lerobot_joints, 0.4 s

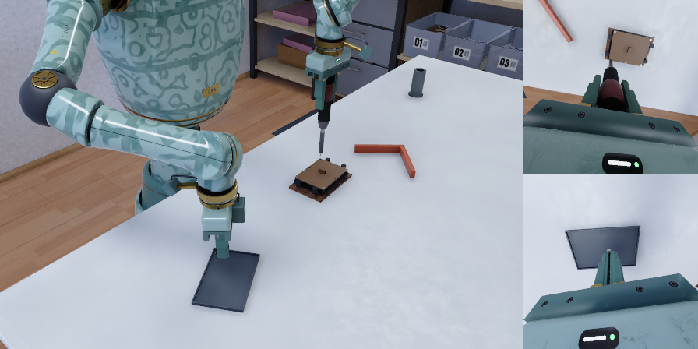R joints 66 49 -76 83 -135 92 145, 513 -318 823, 0 4 -100, -65 76 3, 2. L joints 103 31 -107 111 -116 90 53, 428 109 949, 0 0 -100, 1 -100 0, 34. Torso joints 331. Base. Camera 1022 -780 1446, -55 62 -55, 75 67 0
{"right_j1.pos": 66.1, "right_j2.pos": 48.6, "right_j3.pos": -75.6, "right_j4.pos": 82.7, "right_j5.pos": -134.6, "right_j6.pos": 92.0, "right_j7.pos": 145.4, "right_grip.pos": 2, "left_j1.pos": 103.0, "left_j2.pos": 30.8, "left_j3.pos": -106.9, "left_j4.pos": 110.5, "left_j5.pos": -116.2, "left_j6.pos": 89.5, "left_j7.pos": 53.0, "left_grip.pos": 31, "t1.pos": 331.2, "forward.pos": 0.0, "left.pos": 0.0, "turn_left.pos": 0.0}

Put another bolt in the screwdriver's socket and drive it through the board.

{"right_j1.pos": 66.6, "right_j2.pos": 48.1, "right_j3.pos": -77.2, "right_j4.pos": 87.1, "right_j5.pos": -128.8, "right_j6.pos": 87.8, "right_j7.pos": 121.2, "right_grip.pos": 0, "left_j1.pos": 103.1, "left_j2.pos": 30.8, "left_j3.pos": -106.8, "left_j4.pos": 110.6, "left_j5.pos": -116.2, "left_j6.pos": 89.6, "left_j7.pos": 53.0, "left_grip.pos": 22, "t1.pos": 331.2, "forward.pos": 0.0, "left.pos": -0.2, "turn_left.pos": 0.0}
